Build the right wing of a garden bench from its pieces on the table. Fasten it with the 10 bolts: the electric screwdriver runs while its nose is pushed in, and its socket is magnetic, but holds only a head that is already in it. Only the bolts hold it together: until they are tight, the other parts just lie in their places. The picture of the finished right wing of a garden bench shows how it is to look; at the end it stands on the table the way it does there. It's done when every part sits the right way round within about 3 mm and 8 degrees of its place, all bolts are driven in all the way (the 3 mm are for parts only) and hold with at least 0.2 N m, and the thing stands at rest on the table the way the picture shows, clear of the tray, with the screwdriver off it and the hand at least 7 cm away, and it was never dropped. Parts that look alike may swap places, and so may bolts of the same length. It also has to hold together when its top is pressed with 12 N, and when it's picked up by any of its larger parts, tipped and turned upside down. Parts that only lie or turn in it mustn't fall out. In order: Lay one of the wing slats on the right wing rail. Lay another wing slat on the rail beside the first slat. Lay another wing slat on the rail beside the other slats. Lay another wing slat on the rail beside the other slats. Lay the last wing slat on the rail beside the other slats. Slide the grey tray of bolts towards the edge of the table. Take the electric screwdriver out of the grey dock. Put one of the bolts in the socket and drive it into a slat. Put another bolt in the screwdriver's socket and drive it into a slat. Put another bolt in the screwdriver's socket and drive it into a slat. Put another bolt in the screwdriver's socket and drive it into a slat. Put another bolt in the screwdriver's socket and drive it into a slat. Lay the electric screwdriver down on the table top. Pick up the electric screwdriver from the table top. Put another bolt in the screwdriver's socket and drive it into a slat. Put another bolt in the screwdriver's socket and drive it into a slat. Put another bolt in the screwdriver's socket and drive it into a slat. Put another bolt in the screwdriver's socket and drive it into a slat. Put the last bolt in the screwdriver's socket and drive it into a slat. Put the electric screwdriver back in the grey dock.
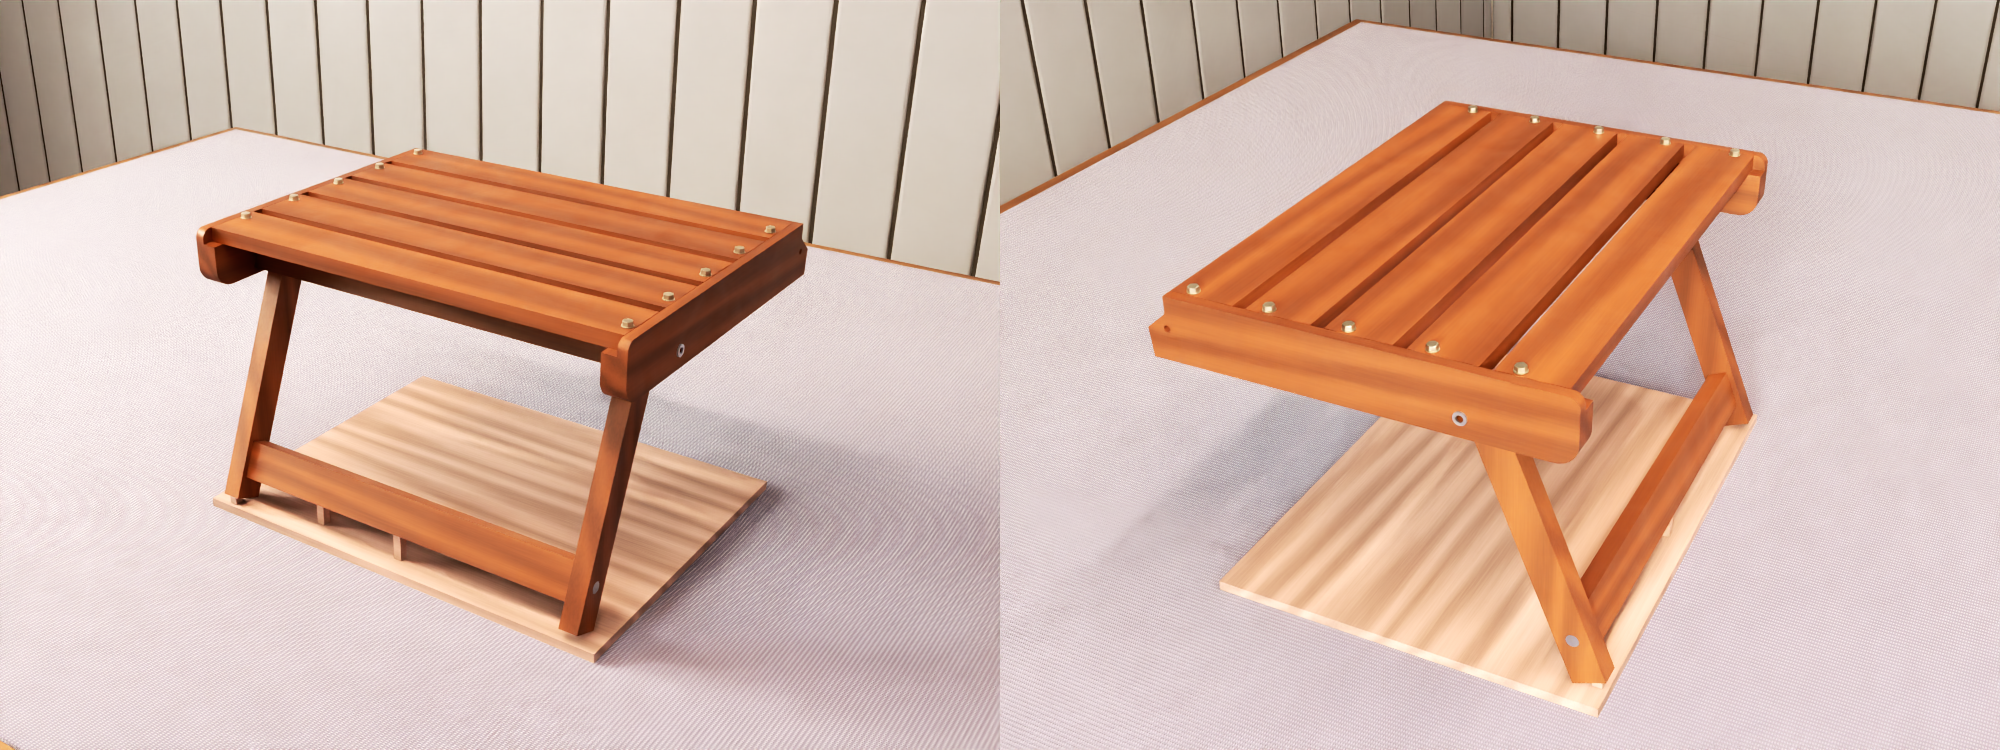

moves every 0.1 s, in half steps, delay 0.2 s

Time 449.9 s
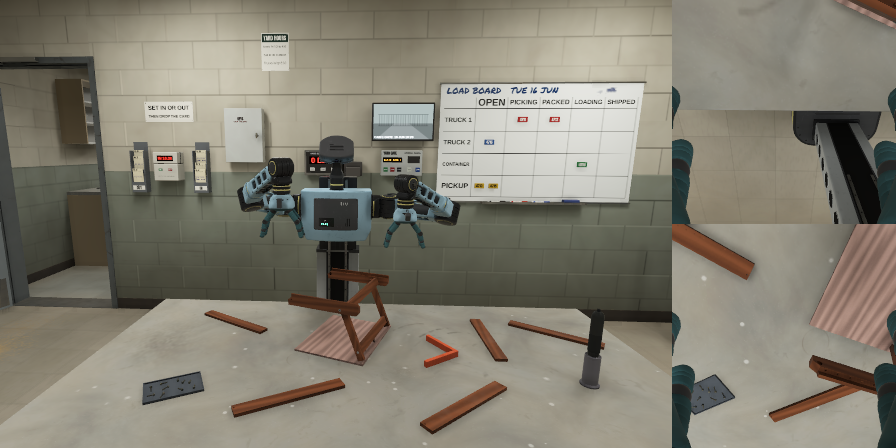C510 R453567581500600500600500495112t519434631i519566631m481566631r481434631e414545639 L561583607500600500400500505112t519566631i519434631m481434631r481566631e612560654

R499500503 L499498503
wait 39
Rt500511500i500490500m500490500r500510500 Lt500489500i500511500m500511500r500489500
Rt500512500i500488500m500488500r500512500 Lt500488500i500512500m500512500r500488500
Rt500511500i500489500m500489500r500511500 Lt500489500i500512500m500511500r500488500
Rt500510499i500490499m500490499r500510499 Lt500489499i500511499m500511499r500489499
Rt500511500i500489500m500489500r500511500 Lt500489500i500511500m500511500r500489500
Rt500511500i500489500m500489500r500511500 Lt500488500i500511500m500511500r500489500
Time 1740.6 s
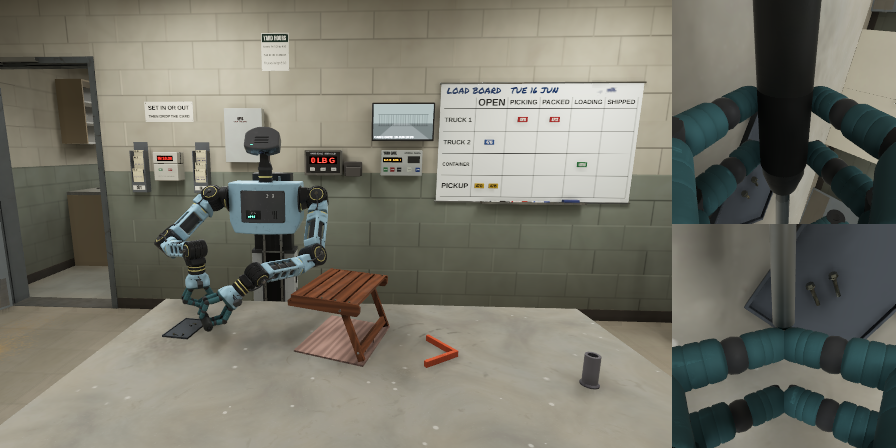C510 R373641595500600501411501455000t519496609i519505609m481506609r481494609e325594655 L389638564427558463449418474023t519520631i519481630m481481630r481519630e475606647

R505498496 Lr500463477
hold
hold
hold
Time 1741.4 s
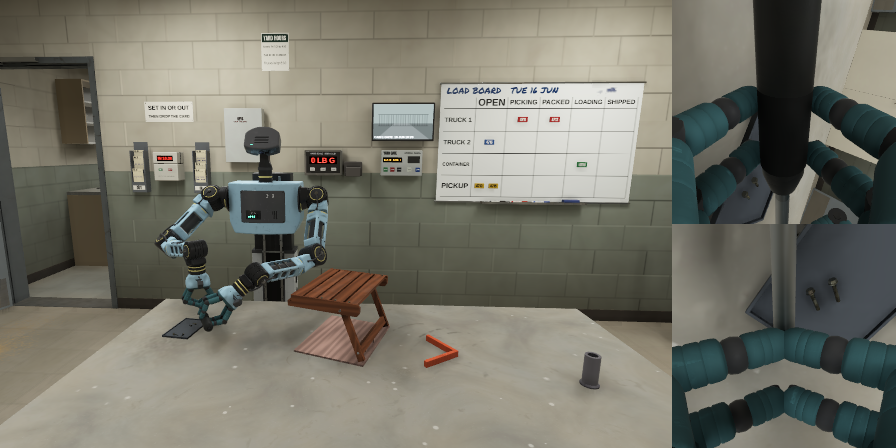C510 R373640595500600501411501455000t519496609i519505609m481506609r481494609e325594654 L389638564427558463449418474023t519520631i519481630m481480630r481519630e475606647

Rt500503497m500493495
Rt500504497i500494496
Rr500508495
Ri500493495m500492494r500508494
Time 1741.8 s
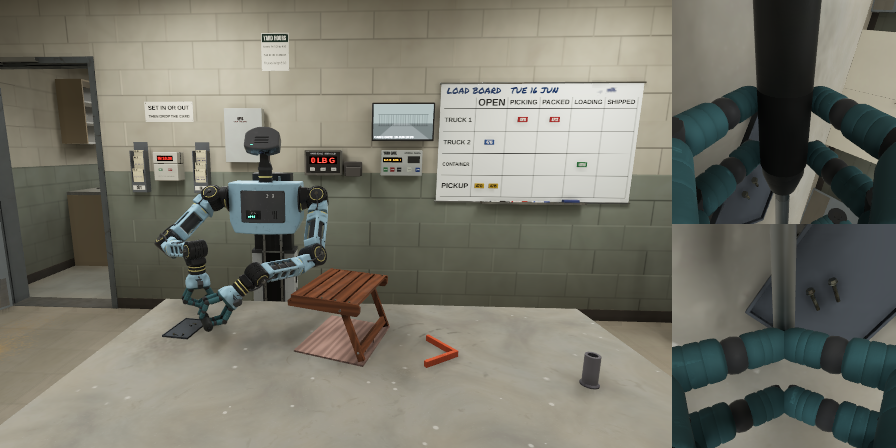C510 R373640595500600501411501455000t519496609i519505609m481506609r481494609e325594654 L389638564427558463449418474023t519520631i519481630m481480630r481519630e475606647

hold
Rr500508494
Rt500505496i500493494m500491493
R502498499i500492494r500509493
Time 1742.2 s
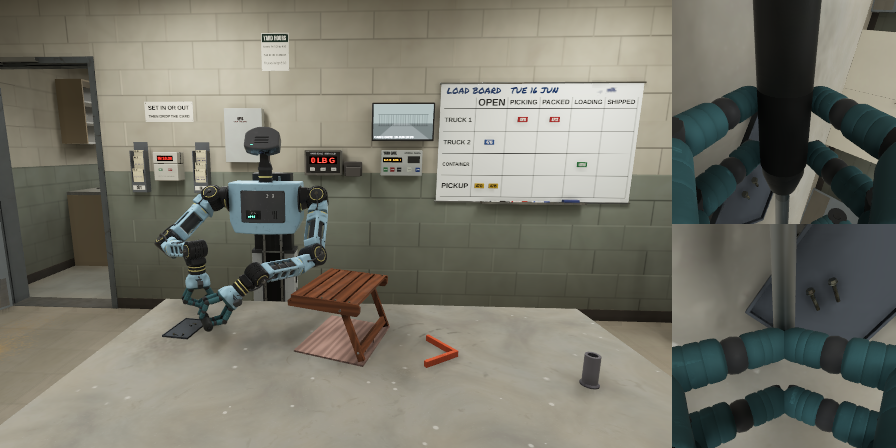C510 R373640595500600501411501455000t519496609i519505609m481505609r481495609e325594654 L389638564427558463449418474023t519520631i519481630m481480630r481519630e475605647

Rt500503498i500495497m500494496r500506496
R501498502t500501500i500499500m500499500r500501500
R499498503t500498500i500502500m500502500r500498500 L500498504
R498498505t500496500i500504500m500504500r500496500
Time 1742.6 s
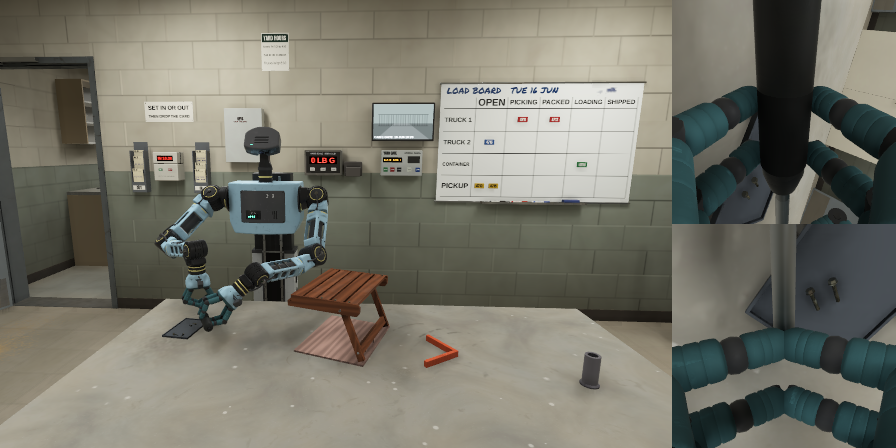C510 R373640595500600501411501455000t519496609i519505609m481506610r481494610e325594654 L389638564427558463449418474023t519520631i519481630m481480630r481519630e475605647

R497498508t500499500i500502500m500501499r500499499 L501496502
R496498512t500497500i500503500m500502499r500498499 L503494497
R494498518t500494500i500505500m500504499r500496499e486496508 L509492490
R489498526t500495500 L516484480498500501500
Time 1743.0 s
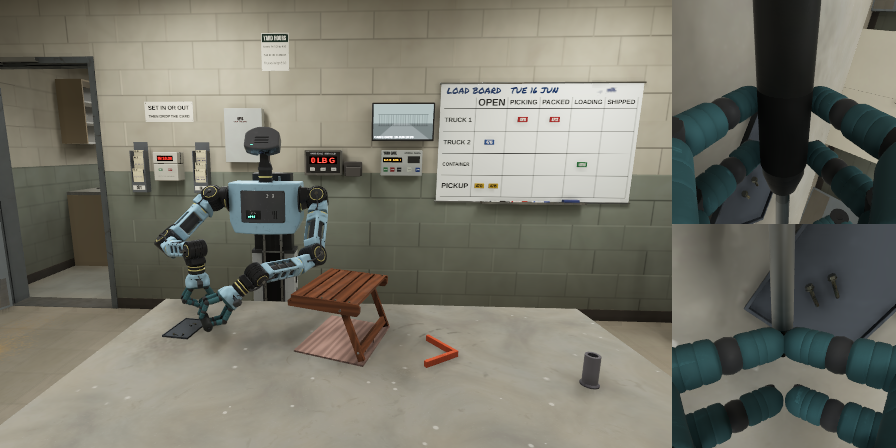C510 R373640596500600500411501455000t519493609i519507609m481508610r481492610e324594655 L389638564427558463449418474023t519520630i519481630m481480630r481519630e474605647

R486498530500496500500t500498500i500502500m500502500r500498500 L527474476496502500500
R484500530500492500500 L543462478491502499500e529490486
R486500523500484500500m500499499r500501499 L558452489484504498500
R489500509500474500500t500502499i500496498m500496498r500504498 L576444505475506497500
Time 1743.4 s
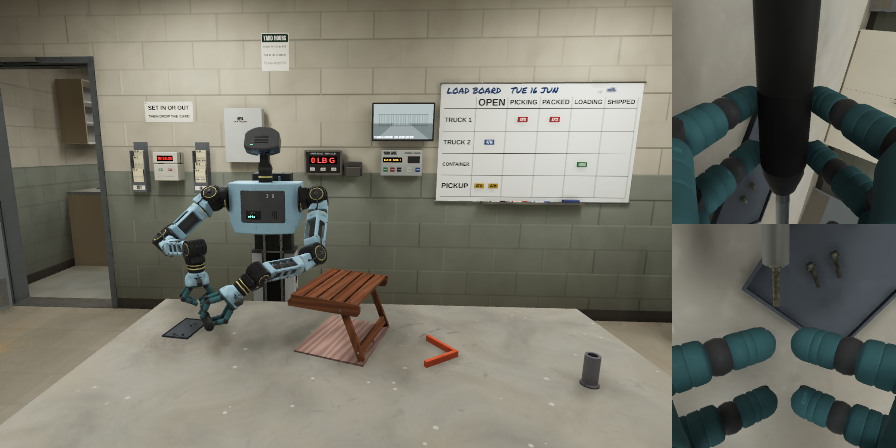C510 R371640599500600500411500454006t519489609i519511609m481511609r481488609e321593657 L392636561427557463448418475023t519520630i519481630m481481630r481519630e475604645

R492502497501466502500t500503498i500494497m500494497r500506497 L588438519471510497500
R496502486500460500500t500500501i500500501m500499501r500501501 L597434531466512497500
R500504480500456500500t500499501 L602432536466512497500
R501504476500454500500i500503502 L601432540464512496500e603496544
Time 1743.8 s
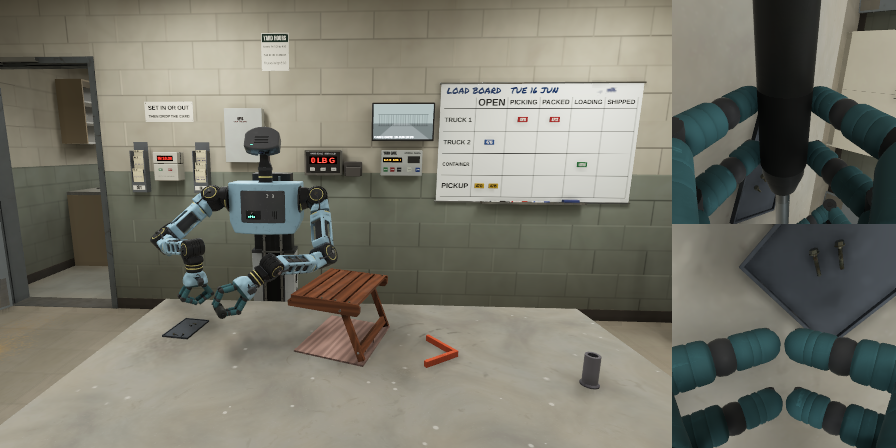C510 R368641600500600500421500439000t519491608i519507607m481507607r481492607e319592658 L407625562426552457446416491023t519520630i519481630m481480630r481519630e490606649

R500502474500454500500m500502501 L601432540464512496500
R498502475500454500500r500499500 L601430540463512494500
R498502475500454500500 L601432540465510493500
R498502475498454501500 L601432540465510493500
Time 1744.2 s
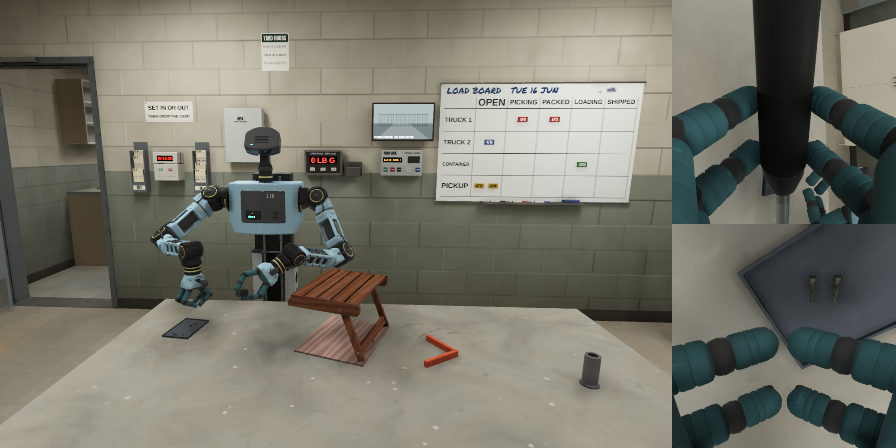C510 R369642595500600501441501419004t519490609i519510609m481510609r481491609e320591655 L424613568425545451443419512023t519520630i519481630m481481630r481519630e508605657

R498502475498454501500 L600432538463508494500
R498504475498454501500 L600432538462508492500
R500502474500454500500 L600432538462508492500
R500502474499454498500 L599432541462508492500
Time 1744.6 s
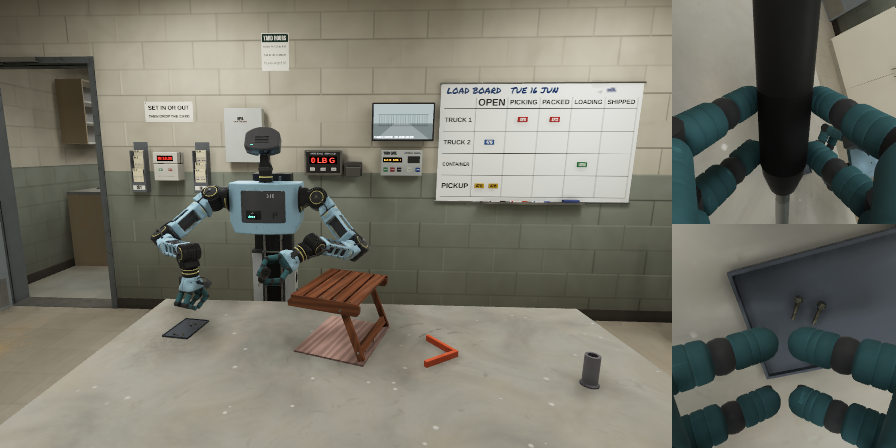C510 R368642591500600501465501406004t519490609i519510609m481510609r481490609e322589652 L442602574425537446441426532022t519520630i519481630m481481630r481519630e523599668

R498502475499454498500 L599430541462506492500
R498502475498454501500 L601430540464504491500
R498502475498454501500 L600430538463504489500
R498502475498454501500 L600432538463504489500
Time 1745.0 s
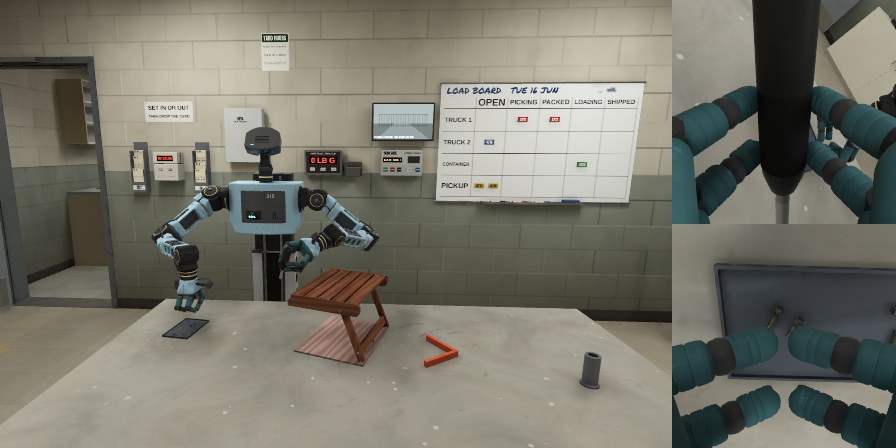C510 R368643586500600501492501400004t519490609i519510609m481510609r481490609e324588649 L459590581424528441439438549022t519520630i519481630m481481630r481519630e534591681

R498504475500454500500 L600434536463502489500
R498504475499454498500 L599434539463500489500
R498504475499454498500e514484481 L600434538463500489500
R498504475498454501500 L600436538462500488500
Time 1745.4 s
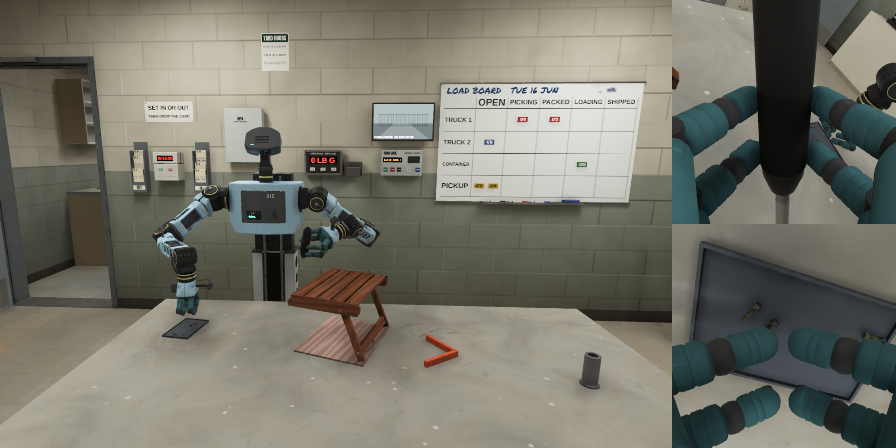C510 R368644581500600501520501402004t519490609i519510609m481510609r481490609e327586646 L476578587425520437436454561022t519520630i519481630m481481630r481519630e533593693

R498502475498454501500 L603444539462500488500
R498502475498454501500 L608454540462498488500
R498502475498454501500 L610468541463498489500
R498502475500454500500 L613482542465498489500
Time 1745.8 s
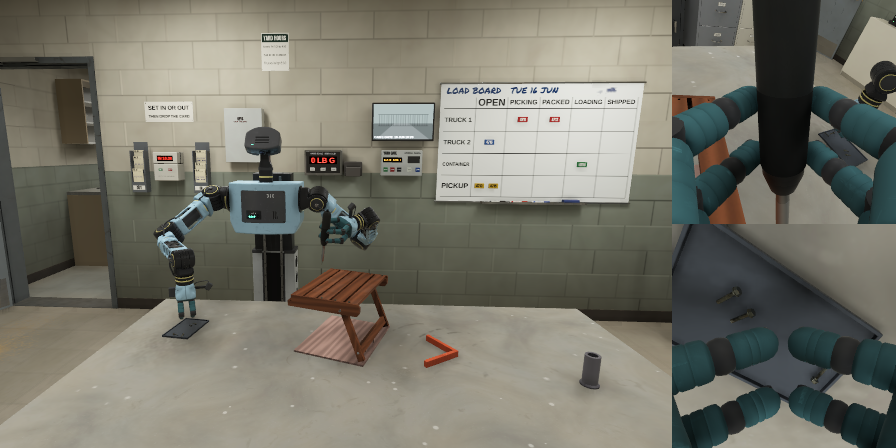C510 R368645577500600501546501411004t519490609i519510609m481510609r481490609e330584643 L494569594426512433433473569022t519520630i519481630m481481630r481519630e528598698

R496502476500456500500 L608494541467496488500
R498502475499456498500 L596506538470496491500
R498502475497454499500 L576516531475496493500
R498504475497454499500 L552526522482498494500
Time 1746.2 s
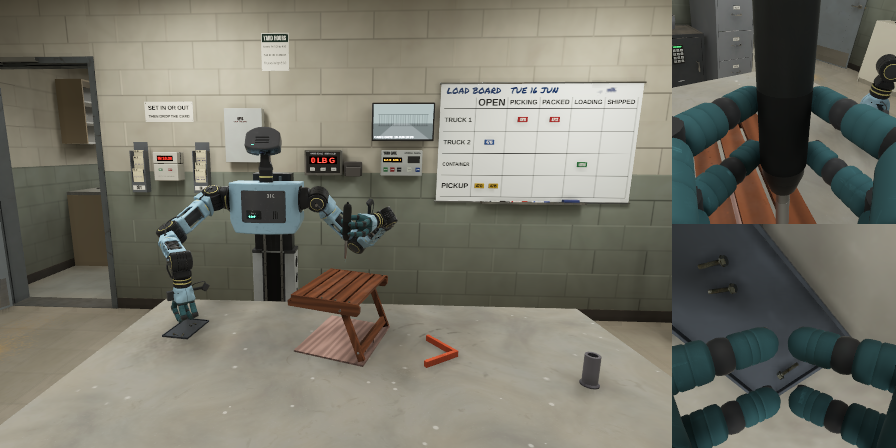C510 R368645572500600501568501427004t519490609i519510609m481510609r481490609e334582640 L513567601428504431431492572022t519520630i519481630m481481630r481519630e523602699

R496504474498454501500 L530528514
R496504474500454500500 L514524507
R496502474500454500500 L503516503
R496502476498454501500 L499508503
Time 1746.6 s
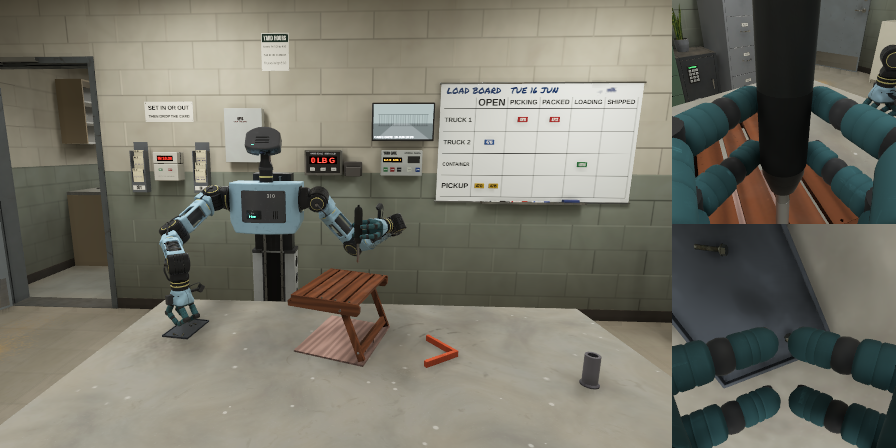C510 R368646567500600500585500448004t519490609i519510609m481510609r481490609e338580637 L520571603429500430430499571022t519520630i519481630m481481630r481519630e521604699

R497504477498456501500
R498512479498460501500
R498518484500468500500
R499524487498476501500 L499498503
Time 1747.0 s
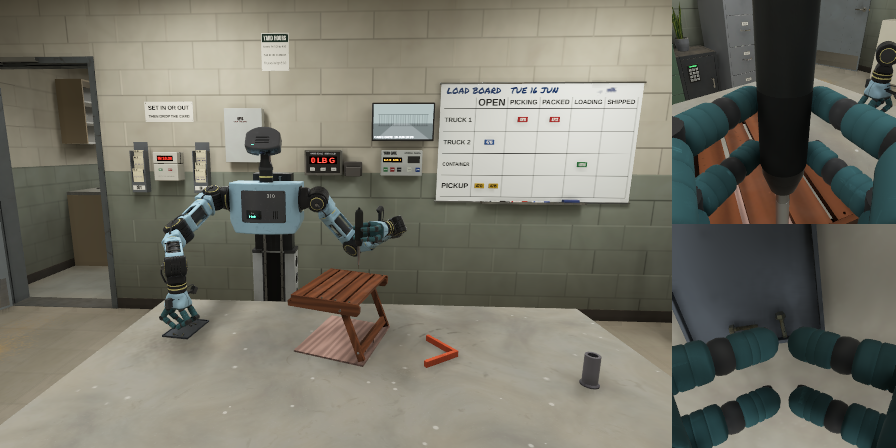C510 R367647563500600501596500472004t519490609i519510609m481510609r481490609e344578634 L520573603429500430430499571022t519520630i519481630m481481630r481519630e520604700

R500528494498484501500
R499526498
R499518503
hold
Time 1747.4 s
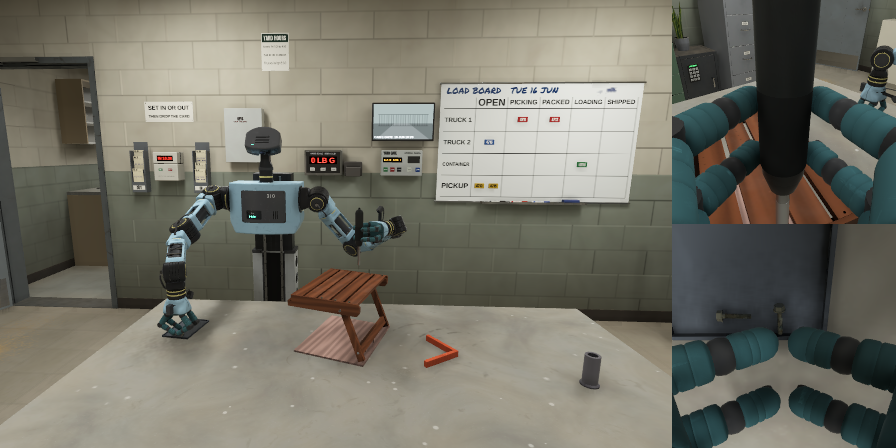C510 R368652561500600500599500483004t519490609i519510609m481510609r481490609e351578633 L520573603429500430430499571022t519520630i519481630m481481630r481519630e520604700

R497504503
R497500503
hold
hold
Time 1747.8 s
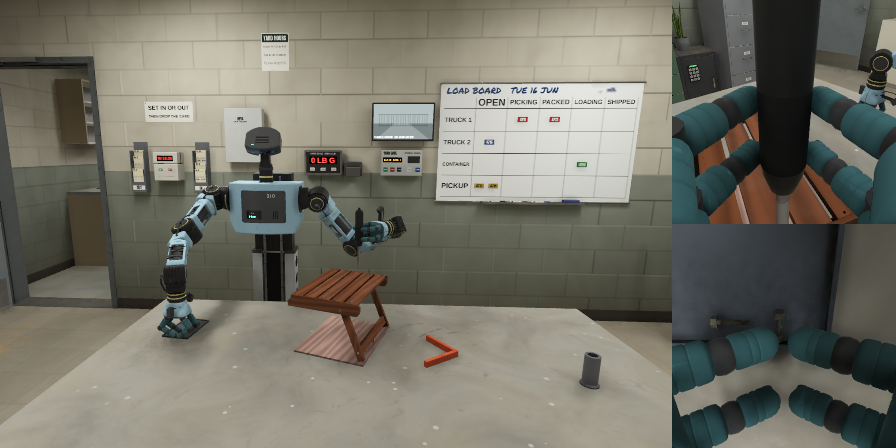C510 R368654561500600500599500484004t519490609i519510609m481510609r481490609e352578633 L520573603429500430430499571022t519520630i519481630m481481630r481519630e520604700

hold
hold
hold
hold
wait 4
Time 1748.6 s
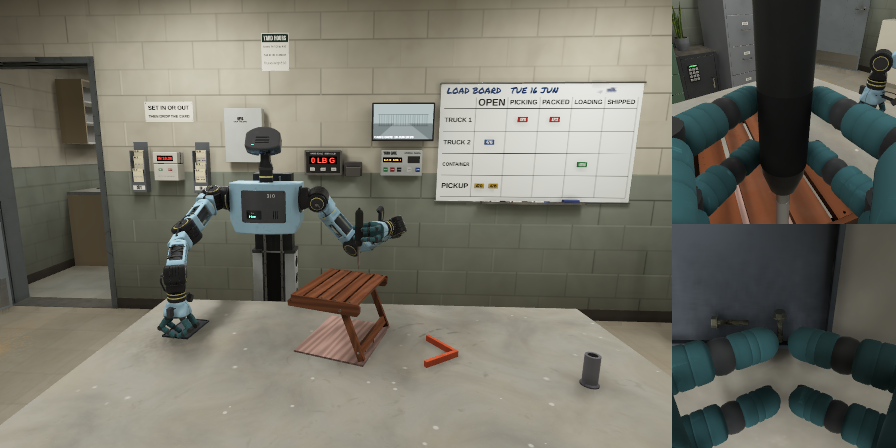C510 R368653561500600500599500484004t519490609i519510609m481510609r481490609e351578633 L520573603429500430430499571022t519520630i519481630m481481630r481519630e520604700

hold
hold
hold
hold
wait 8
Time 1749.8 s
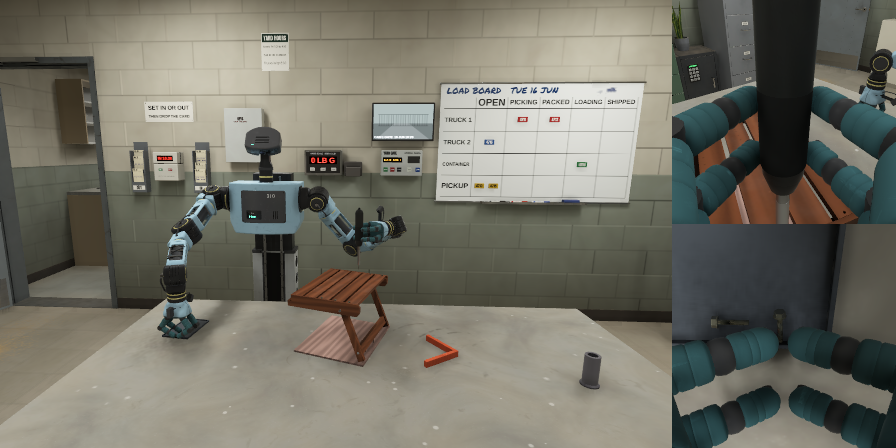C510 R368653561500600500599500484004t519490609i519510609m481510609r481490609e351578633 L520573603429500430430499571022t519520630i519481630m481481630r481519630e520604700

hold
hold
hold
hold
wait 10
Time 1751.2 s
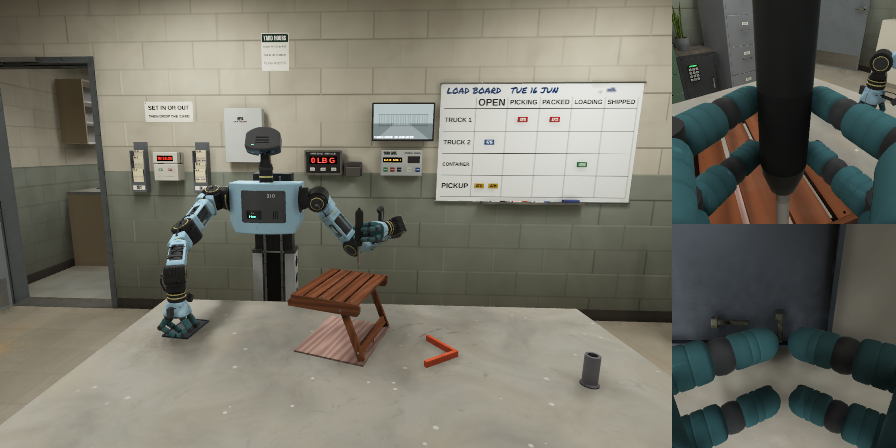C510 R368653561500600500599500484004t519490609i519510609m481510609r481490609e351578633 L520573603429500430430499571022t519520630i519481630m481481630r481519630e520604700

hold
hold
hold
hold
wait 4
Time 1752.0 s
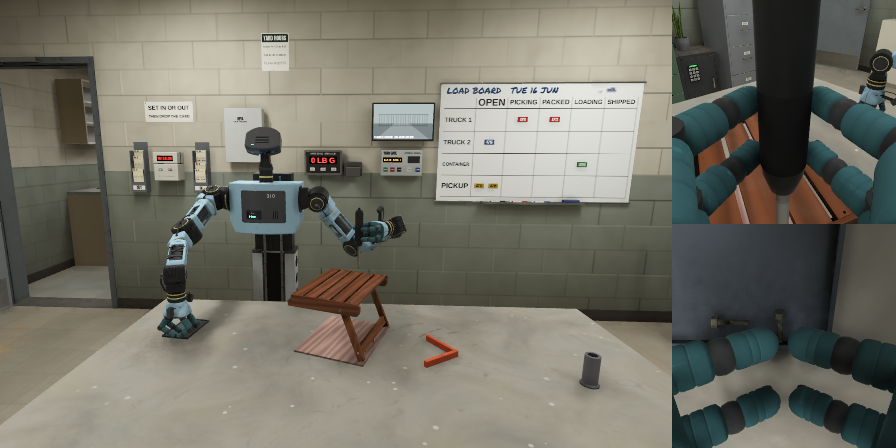C510 R368653561500600500599500484004t519490609i519510609m481510609r481490609e351578633 L520573603429500430430499571022t519520630i519481630m481481630r481519630e520604700

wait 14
L497498499
L498500494
L497500488
L498502484
L497502482
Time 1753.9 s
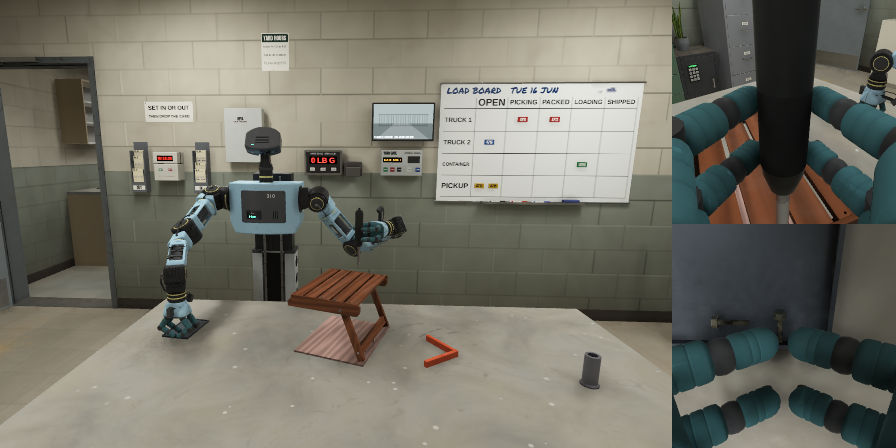C510 R368653561500600500599500484004t519490609i519510609m481510609r481490609e351578633 L520573602429500430430499571022t519520630i519481630m481481630r481519630e520604699

L498504484
L496502491
L496504495r500464478
L497504499
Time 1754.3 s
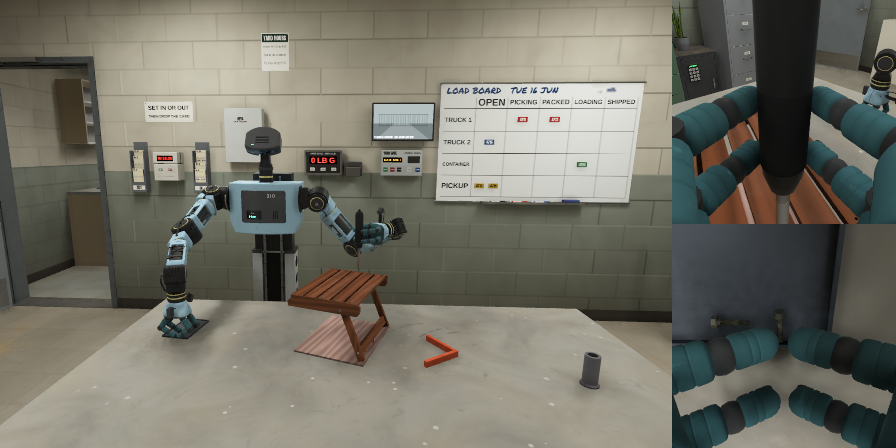C510 R368653561500600500599500484004t519490609i519510609m481510609r481490609e351578633 L520574599429500430430499571022t519520630i519481630m481481630r481519630e521604697

L498504501
hold
L497502503
hold
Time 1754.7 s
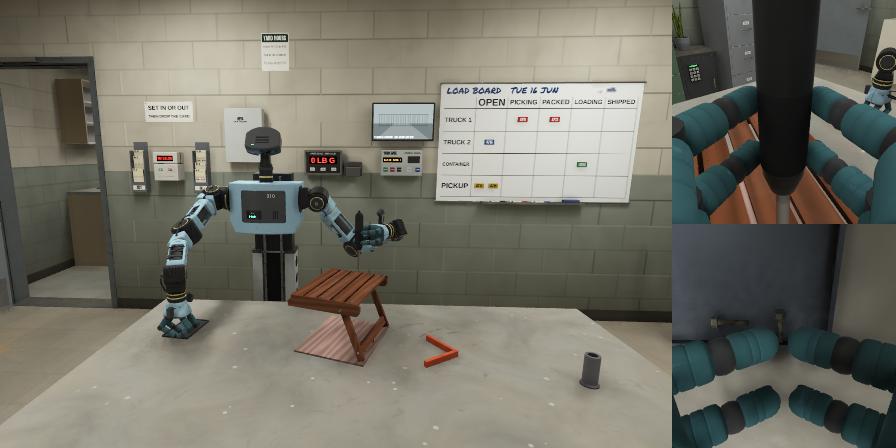C510 R367653561500600500599500484004t519490609i519510609m481510609r481490609e351578633 L520575598429500430430499571022t519520630i519481630m481481630r481519630e521604697

L499500503
hold
hold
hold
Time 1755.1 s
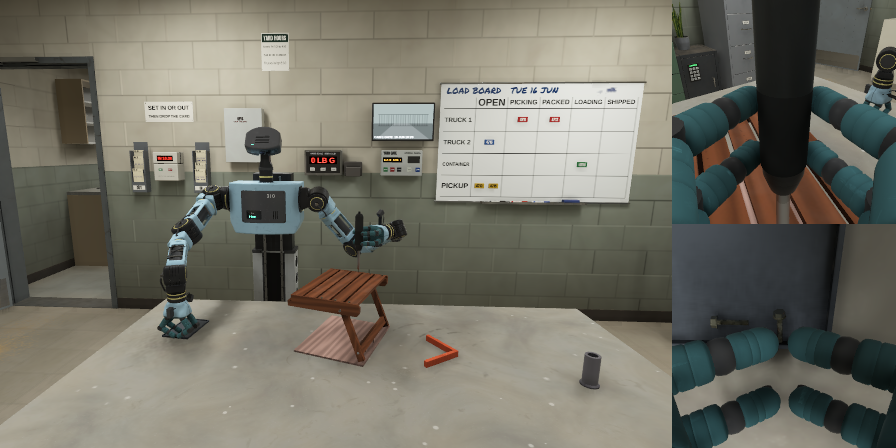C510 R368653561500600500599500484004t519490609i519510609m481510609r481490609e351578633 L520576598429500430430499571022t519520630i519481630m481481630r481519630e521604697

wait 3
L497500503
L497502503
L497504503
L499504503
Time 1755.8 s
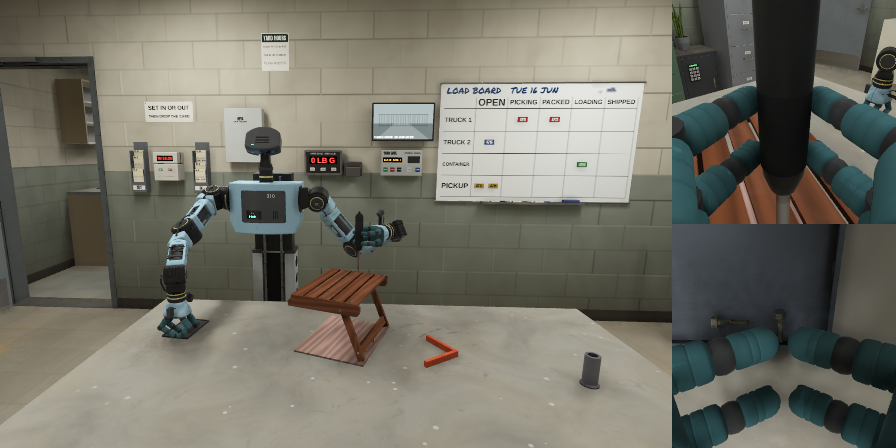C510 R368653561500600500599500484004t519490609i519510609m481510609r481490609e351578633 L520576598429500430430499571022t519520630i519481630m481481630r481519630e521605697

L499504503
L499504503
L497504503
L497504503
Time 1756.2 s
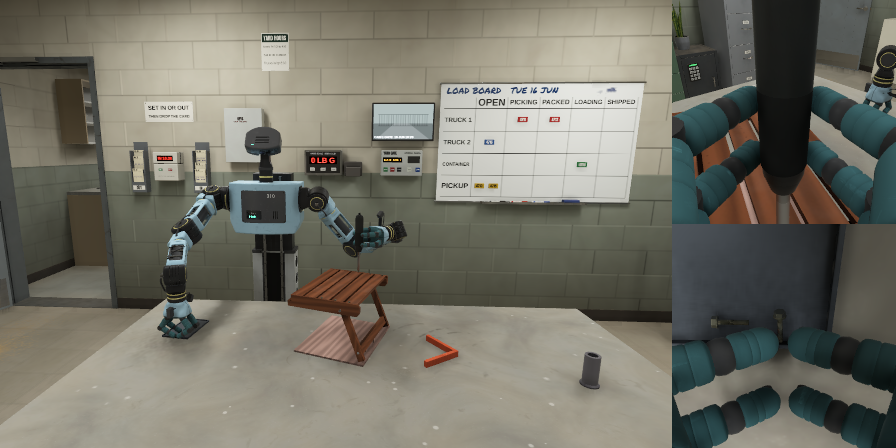C510 R368653561500600500599500484004t519490609i519510609m481510609r481490609e351578633 L520577598429500430430499571022t519520630i519481630m481481630r481519630e520605697

L496504502
L498506501
hold
L499506503
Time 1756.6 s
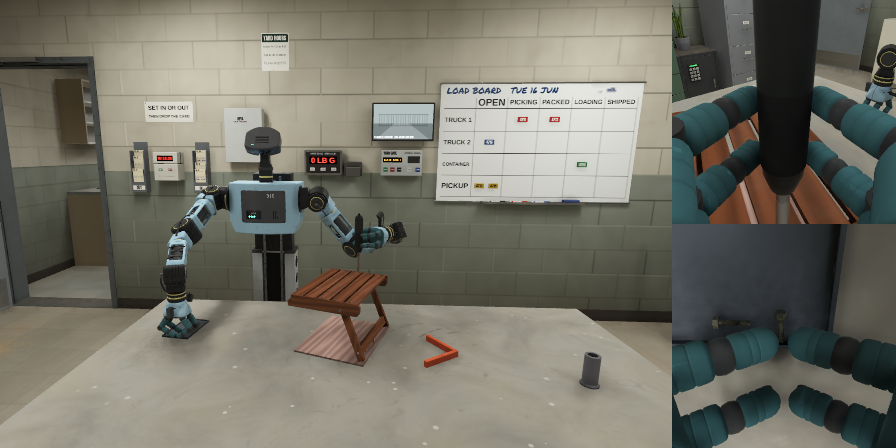C510 R367653561500600500599500484004t519490609i519510609m481510609r481490609e351578633 L520578598429500430430499571022t519520630i519481630m481481630r481519630e520605697

L499508503
hold
hold
hold
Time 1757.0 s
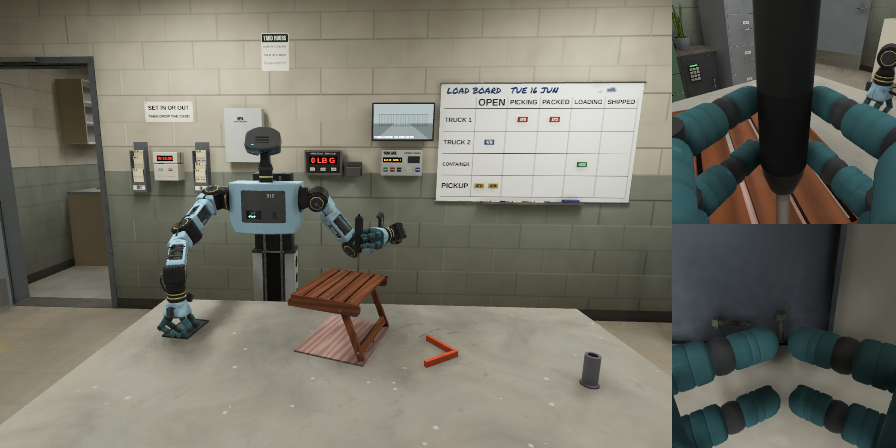C510 R367653561500600500599500484004t519490609i519510609m481510609r481490609e352578633 L520578599429500430430499571022t519520630i519481630m481481630r481519630e520605697

L500506500
hold
hold
hold
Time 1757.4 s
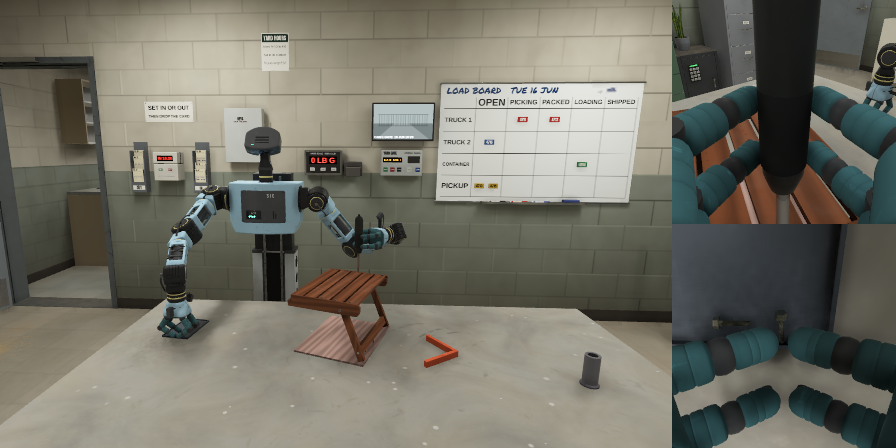C510 R367653561500600500599500484004t519490609i519510609m481510609r481490609e352578633 L520578599429500430430499571022t519520630i519481630m481481630r481519630e520605697

hold
hold
L498506501
hold
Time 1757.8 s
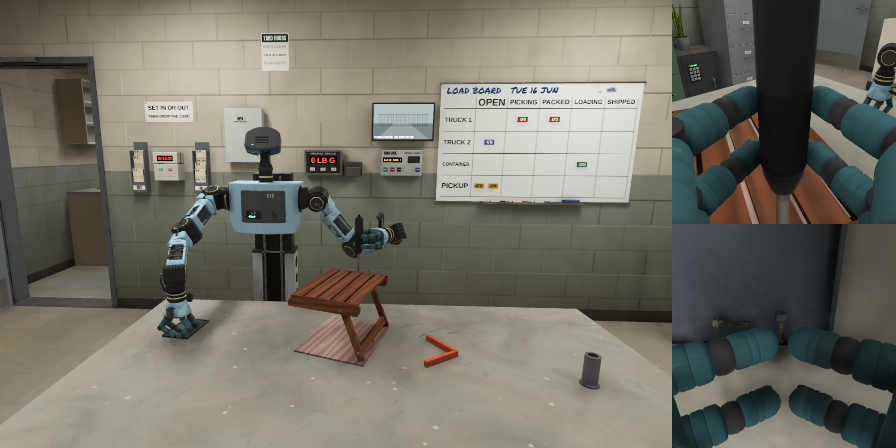C510 R367653561500600500599500484004t519490609i519510609m481510609r481490609e352578633 L520578598429500430430499571022t519520630i519481630m481481630r481519630e520605697

hold
L499506503
hold
hold
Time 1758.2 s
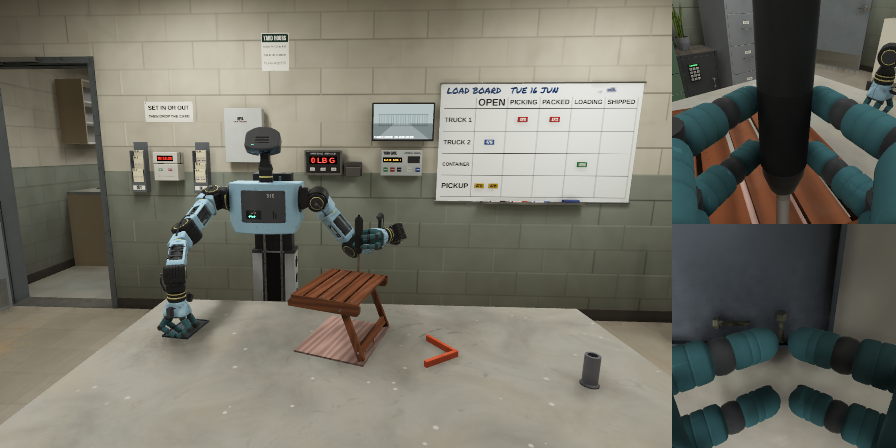C510 R367653561500600500599500484004t519490609i519510609m481510609r481490609e352578633 L520579598429500430430499571022t519520630i519481630m481481630r481519630e520605697

hold
hold
L499506503
hold
